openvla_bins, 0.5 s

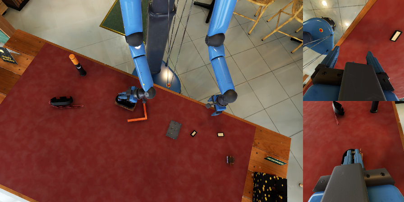R -200 -34 1127, -85 7 52, 12 -94 32, 11. L 398 42 1119, -8 30 95, 15 95 -29, 86. Base. Camera 1154, 7 -31 -95

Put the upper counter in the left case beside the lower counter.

133 128 125 128 128 128 46 128 128 128 128 128 128 234 128 128 128
